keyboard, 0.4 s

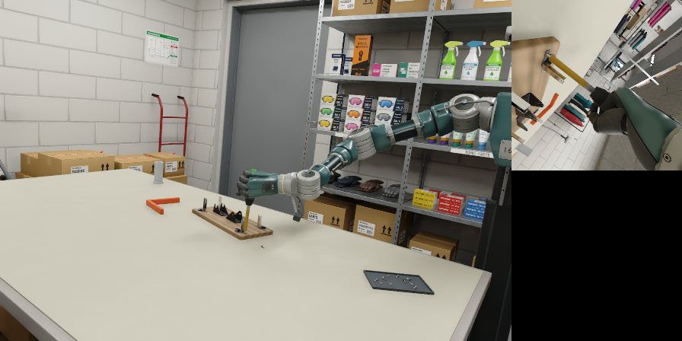R -28 267 1208, -67 5 74, -73 11 -67, 0, tips 35 64 103, 20 38 67, 6 36 67, -9 33 63, -22 31 60. Base. Camera 420, 2 18 98, 100 -9 0

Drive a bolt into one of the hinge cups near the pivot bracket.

> a4 f2 w2 k1 l1
